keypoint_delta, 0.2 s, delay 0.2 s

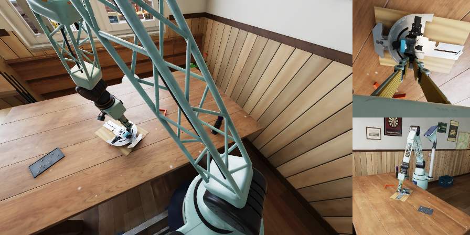R -325 628 473, 9 98 15, -85 0 52, 17. Base. Head -25 49. Camera 1438, 0 76 65, 100 0 0

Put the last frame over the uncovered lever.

R500501500513500492487500508 B500500500
